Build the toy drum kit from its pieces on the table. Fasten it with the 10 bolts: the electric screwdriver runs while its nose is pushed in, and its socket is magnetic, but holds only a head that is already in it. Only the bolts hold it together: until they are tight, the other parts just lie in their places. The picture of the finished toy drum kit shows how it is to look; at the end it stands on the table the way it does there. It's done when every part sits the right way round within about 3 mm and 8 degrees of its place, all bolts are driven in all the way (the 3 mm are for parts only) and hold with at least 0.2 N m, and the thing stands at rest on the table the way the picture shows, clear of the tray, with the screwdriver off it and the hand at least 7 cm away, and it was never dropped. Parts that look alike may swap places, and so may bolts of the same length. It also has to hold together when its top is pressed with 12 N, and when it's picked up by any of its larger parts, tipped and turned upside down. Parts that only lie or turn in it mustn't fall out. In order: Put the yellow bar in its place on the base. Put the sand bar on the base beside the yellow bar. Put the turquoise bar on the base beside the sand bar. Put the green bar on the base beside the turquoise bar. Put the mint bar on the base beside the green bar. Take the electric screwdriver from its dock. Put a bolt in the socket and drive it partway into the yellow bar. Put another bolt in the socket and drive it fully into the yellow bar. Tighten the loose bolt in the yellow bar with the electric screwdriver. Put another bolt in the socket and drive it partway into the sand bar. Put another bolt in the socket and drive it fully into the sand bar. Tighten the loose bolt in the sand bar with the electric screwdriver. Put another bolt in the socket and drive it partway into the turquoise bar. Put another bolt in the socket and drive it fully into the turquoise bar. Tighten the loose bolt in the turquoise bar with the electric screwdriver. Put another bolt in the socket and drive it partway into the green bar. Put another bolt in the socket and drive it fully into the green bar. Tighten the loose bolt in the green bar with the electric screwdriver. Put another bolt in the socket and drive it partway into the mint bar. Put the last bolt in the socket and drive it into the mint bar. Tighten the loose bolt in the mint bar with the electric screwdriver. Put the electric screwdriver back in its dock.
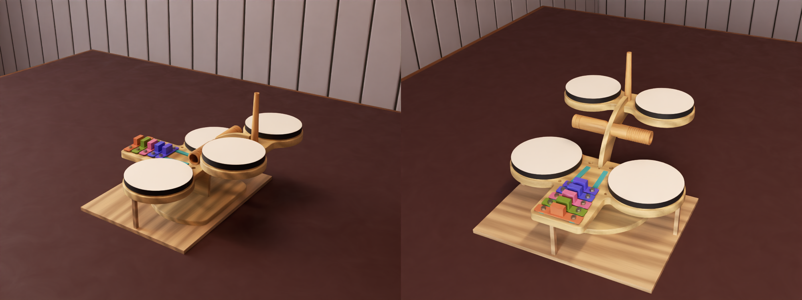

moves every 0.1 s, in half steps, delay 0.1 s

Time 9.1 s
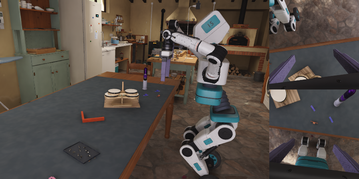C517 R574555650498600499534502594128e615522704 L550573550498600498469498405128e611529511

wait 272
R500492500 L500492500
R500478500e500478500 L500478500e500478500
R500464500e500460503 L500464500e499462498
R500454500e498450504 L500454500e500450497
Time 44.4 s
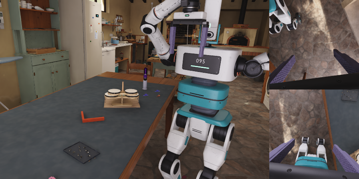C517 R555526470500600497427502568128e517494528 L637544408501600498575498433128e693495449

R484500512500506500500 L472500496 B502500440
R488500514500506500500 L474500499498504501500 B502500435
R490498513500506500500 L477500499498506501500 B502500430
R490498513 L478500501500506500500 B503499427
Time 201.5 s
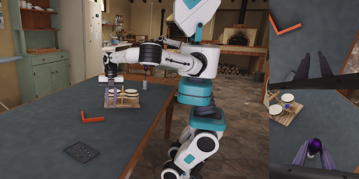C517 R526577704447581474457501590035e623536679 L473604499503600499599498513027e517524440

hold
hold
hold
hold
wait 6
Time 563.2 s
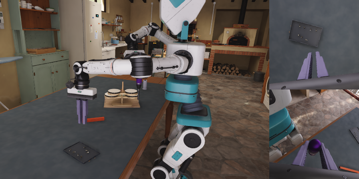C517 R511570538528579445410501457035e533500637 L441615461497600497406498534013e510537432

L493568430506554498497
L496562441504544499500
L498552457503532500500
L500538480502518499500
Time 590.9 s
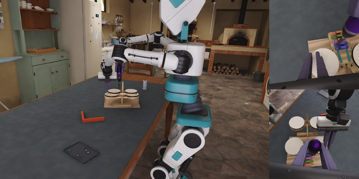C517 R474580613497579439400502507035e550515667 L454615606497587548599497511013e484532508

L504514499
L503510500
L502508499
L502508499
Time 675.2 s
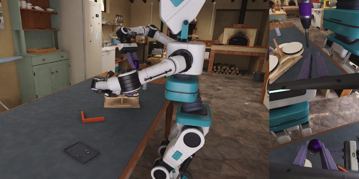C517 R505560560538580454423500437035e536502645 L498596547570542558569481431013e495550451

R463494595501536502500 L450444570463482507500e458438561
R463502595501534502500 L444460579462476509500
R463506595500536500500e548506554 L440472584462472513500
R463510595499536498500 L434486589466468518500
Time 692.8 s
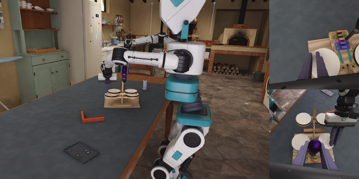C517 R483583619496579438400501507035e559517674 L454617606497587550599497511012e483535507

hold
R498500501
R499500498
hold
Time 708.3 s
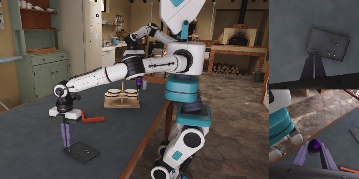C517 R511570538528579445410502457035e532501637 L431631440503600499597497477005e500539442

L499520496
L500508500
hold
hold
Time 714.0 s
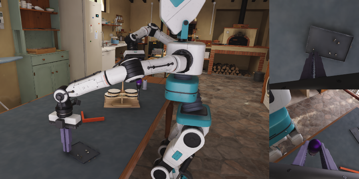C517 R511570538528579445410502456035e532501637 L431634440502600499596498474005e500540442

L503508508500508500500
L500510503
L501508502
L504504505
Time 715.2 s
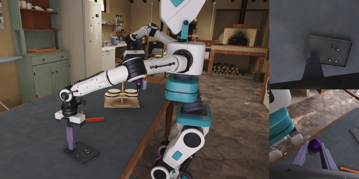C517 R511570538528579445410502456035e532501637 L434635445502600498595498468012e502539440

L494490485
L494496482
L494500482
L497500490
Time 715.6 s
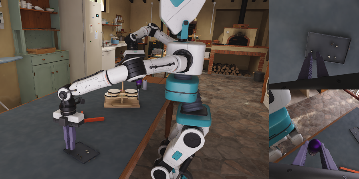C517 R511570538528579445410502456035e532501637 L433634442502600498595497469013e502540440

hold
hold
hold
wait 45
L498500501500502500494
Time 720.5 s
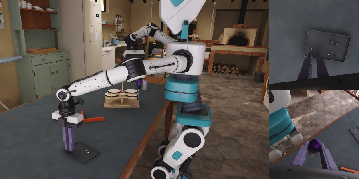C517 R511570538528579445410502456035e532501637 L432634441502600498595497469013e502540440

L498500507
L498500511503504500500
L499500508
L499502506
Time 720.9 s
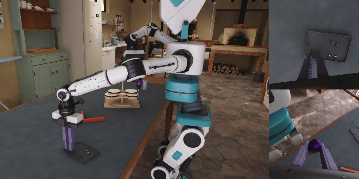C517 R511570538528579445410502456035e532501637 L432634443502600499594498466013e501540441

L497502510500502500500
L497504512500504500500
L499506508
L501508502
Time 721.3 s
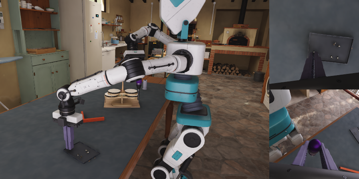C517 R511570538528579445410502456035e532501637 L431635445502600499593498465004e500540442

L502508499
L503506500
L504504502
L510504503
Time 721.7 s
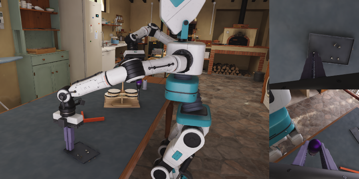C517 R511570538528579445410502456035e532501637 L432636445501600499593498465004e501541441

L512504503
L511502502
L506496501
L502490496500500500509
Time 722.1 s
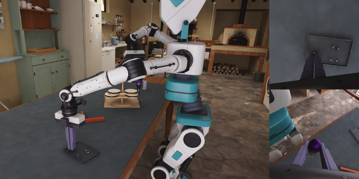C517 R511570538528579445410502456035e532501637 L434636446502600499593498465004e502540440

L497488490500500500500
L494492485
L491498484
L495500486
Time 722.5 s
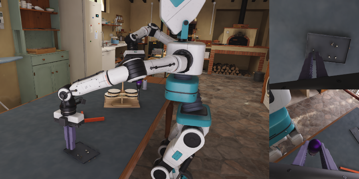C517 R511570538528579445410502456035e532501637 L432634443502600499594498465013e502540440

hold
hold
L500500500
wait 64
L501500502500500500496
L503504508
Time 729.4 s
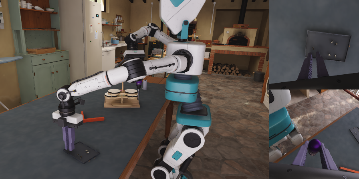C517 R511570538528579445410502456035e532501637 L432634442502600499593498465013e502540440

L503504510
L502504506
hold
L502506503
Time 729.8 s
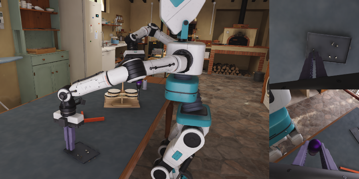C517 R511570538528579445410502456035e532501637 L433635444502600499593498465008e502540440

L501508504
L501510502
L500508500
L500506500
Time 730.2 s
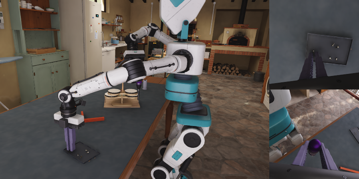C517 R511570538528579445410502456035e532501637 L433637444502600499593498465008e502541440

L498504501
hold
hold
hold
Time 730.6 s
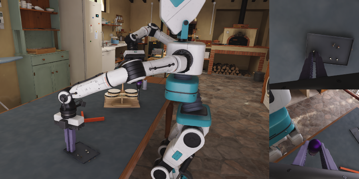C517 R511570538528579445410502456035e532501637 L433637444502600499593498465008e501541441

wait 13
L500502500497500500503
L500502500497500500503
L500502500500500500503
L498502501503500500497
hold
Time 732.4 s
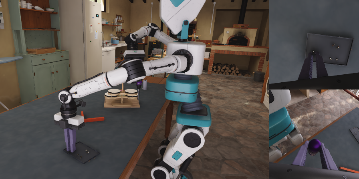C517 R511570538528579445410502456035e532501637 L433637444502600498594498465011e501541441

hold
hold
hold
L500502500500500500494
hold
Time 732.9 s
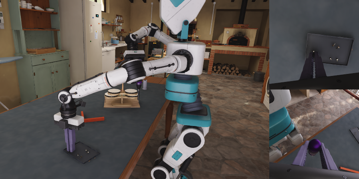C517 R511570538528579445410502456035e532501637 L433637444502600498594498465002e501541441

hold
hold
hold
hold
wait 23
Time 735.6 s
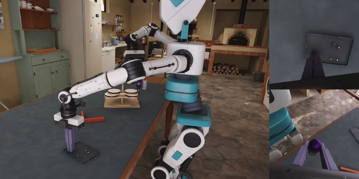C517 R511570538528579445410502456035e532501637 L433637444502600498594498465002e501541441

hold
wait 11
R500498500500496500500 L500494500
R501498502500488500500 L500482500
R501498502500480500500 L511474514504502499500
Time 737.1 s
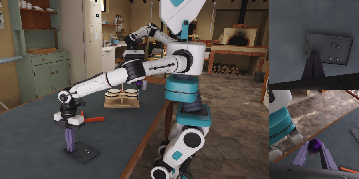C517 R511570538530579446412502453035e531502636 L433636444502600498594498465002e502541440

R504500502500474500500 L527472537514506495500
R504500502500470500500 L548476559522510489500e520486480
R504498502500470500500e480518473 L560482578529512486500
R503498500500474500500 L567488587531512485500e517500483
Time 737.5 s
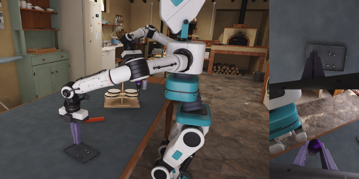C517 R512570538541579454424502435035e527505631 L442631456508599512591498458002e506539436

R503500500500478500500 L569490590533512483500
R501498502498486501500 L568486592534514482500
L571488589533514481500
L571486589532512479500
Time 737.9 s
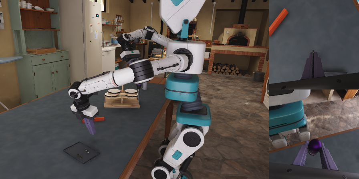C517 R512571539546579459432501427035e525507628 L457628475523591533586497449002e509540433

L571486589532512479500e497506502
L571486589532514479500
L568482589529514479500
L569484586528512477500
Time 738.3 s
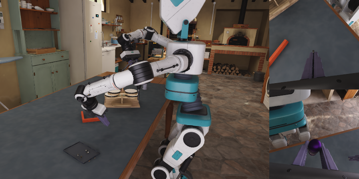C517 R512571539546579459431501427035e525507628 L472625495540577549580497440002e508542434

L570484585528512477500
L569484583529512479500e481518519
R500498500 L567482584528514477500
L567480584527512475500
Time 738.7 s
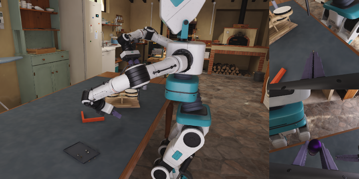C517 R512571539546579459431501427035e525508628 L487622513557557559573497432002e504546438

L569480583527512475500
L568482579525512477500e486552528
L563482575522512476500e493564528
L554484562517508480500e500556520
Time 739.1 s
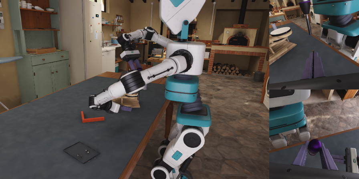C517 R512571539546579459431501427035e525508628 L501618531571535561566497425002e501557445

L543486545512504489500e507538510
L533488531
L524490519
L514494512500500500500
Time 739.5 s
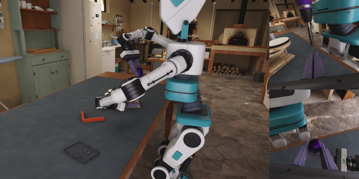C517 R512570539545579459431501427035e525508628 L509615538574528561564498423002e502562446

hold
hold
L500498500
hold
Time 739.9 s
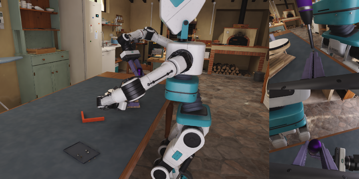C517 R512571539546579459431501427035e525508628 L510615539574528561564498423002e502562446

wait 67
R500500500
R500504500
R500510500
R500508500
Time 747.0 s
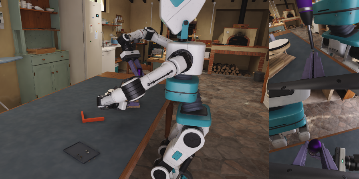C517 R512571539545579459431501427035e525508628 L510615539574528561564498423002e502561446

R500504500
R498502501
R498502501500498500500
R500500500
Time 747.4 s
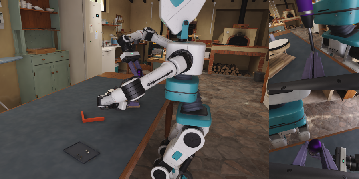C517 R512573539546579459432501427035e524509628 L510615539574528561564498423002e502561446

R502498499500498500500
R503498500500496500500
R504498502500494500500
R501500504500492500500
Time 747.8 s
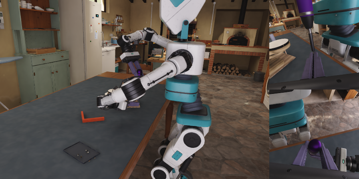C517 R513573539547579460433501425035e524509627 L510615539574528561564498423002e502561446

R499498506500488497500
R498498501500488497500
R499500498502492499500
R502500496501500502500
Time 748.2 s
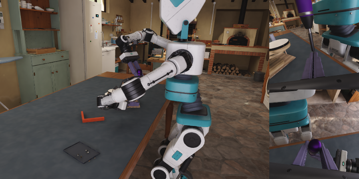C517 R512573539550578463439501421035e523511625 L510615539574528561564498423001e502561446

R503500498500510500500
R501500502500516500500
R500500503499518498500
R498500501500514497500
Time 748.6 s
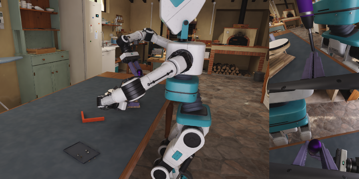C517 R513573539547579460434501425035e524509628 L510615539574528561564498423002e502562446

R497498500502508499500
R500498500502500499500 L499500498
R501500502502494499500
R501500502502490499500
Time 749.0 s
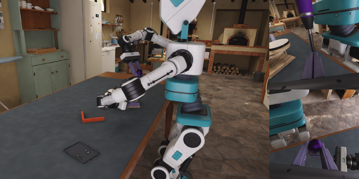C517 R512573539545579458431501428035e524509629 L510615539574528561564498423002e502562446

R503500500502490499500
hold
R501498502
hold
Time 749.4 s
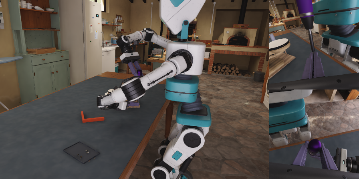C517 R512574539547579461434502424035e524510627 L510615539574528561564498423001e502562446

hold
hold
hold
hold
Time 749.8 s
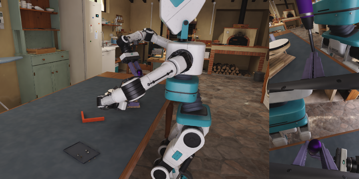C517 R512573539547579460434501425035e524510627 L510615539574528561564498423001e502562446

hold
hold
hold
hold
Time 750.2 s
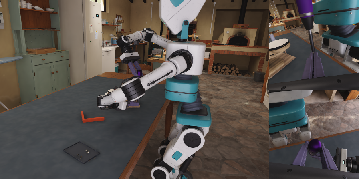C517 R512573539547579460434501425035e524510627 L510615539574528561564498423001e502562446

hold
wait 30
L500502500500500500514
L500502500500500500511
hold
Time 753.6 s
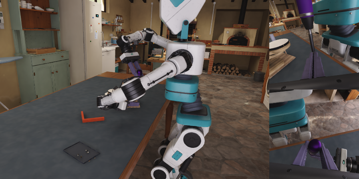C517 R512574539547579460434502425035e524510627 L510615539574527561564498423002e502562446

hold
hold
hold
R500494500498500501500 L498500497
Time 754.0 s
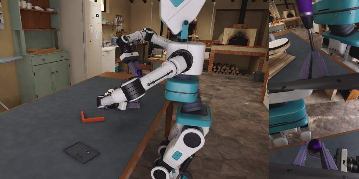C517 R512573539548579461434503425035e524510627 L510615539574528561564498423013e502562446

R498484501 L487502490
R494470512500504500500 L477494489497500500500
R483460535500512500500 L471472501490498500500
R473454557500520500500 L466448518483496500500
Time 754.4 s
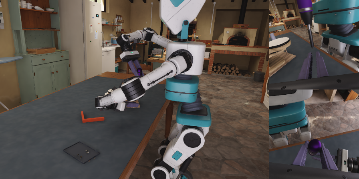C517 R511569541547579460433502426035e526507630 L506614537574528561564496423013e501560446

R465454573500524500500 L466428535476494501500
R459460583500528500500 L466418548471492501500
R455472588500530500500 L463420555468490501500
R455482590500530500500e542494561 L460428560467488502500
